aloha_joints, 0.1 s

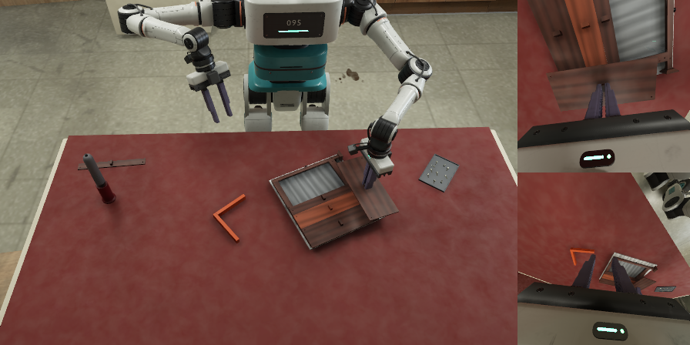R joints 109 79 -94 134 -87 74 22, 397 -243 241, 35 25 -90, -57 82 0, 40. L joints 72 32 -71 69 -107 93 -37, 571 239 81, 0 0 -100, -95 -32 0, 7. Torso joints 342. Base. Camera 1407 -113 1235, -61 -1 -79, 1 100 -2
[1.262, 0.564, -1.244, 1.210, -1.872, 1.621, -0.653, 0.05, 1.894, 1.380, -1.642, 2.344, -1.513, 1.287, 0.380, 0.31, 0.342, 0.000, 0.000, 0.000]

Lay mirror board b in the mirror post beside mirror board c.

[1.267, 0.531, -1.266, 1.249, -1.859, 1.617, -0.831, 0.00, 1.894, 1.381, -1.642, 2.345, -1.513, 1.286, 0.380, 0.31, 0.342, 0.000, 0.000, 0.000]
